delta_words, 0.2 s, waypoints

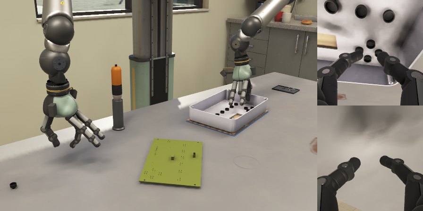R -265 426 831, 1 100 0, 99 -1 -11, 29, tips 0 -24 145, 23 103 129, 0 23 147, -23 102 129. L 368 455 1289, 18 98 -12, 57 0 82, 21, tips 0 20 145, 23 -103 129, 0 -19 147, -23 -102 129. Base. Camera 514, 0 35 94, 100 -1 0

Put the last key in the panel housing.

R right 0 tipaway 0 open 1t500500500i500501500m500499500r500501499 L right 4 up 28 away 2 tipaway 0 open 3t500502500i500501500m500499500r500500500 B500500500
